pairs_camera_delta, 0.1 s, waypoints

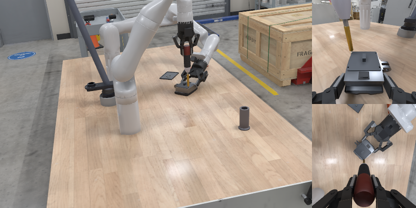R 149 -260 1784, 8 91 41, 98 -15 14, 33. L 180 -111 1943, -46 76 -45, -82 -17 55, 77. Camera 753, -9 -91 -41

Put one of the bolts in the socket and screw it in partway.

R: position x=-1 y=-3 z=-1 rotation rx=+0.0 ry=-0.4 rz=-0.3 grip=-10 | L: position x=+0 y=+2 z=+1 rotation rx=+0.3 ry=-0.2 rz=-0.1 grip=-8
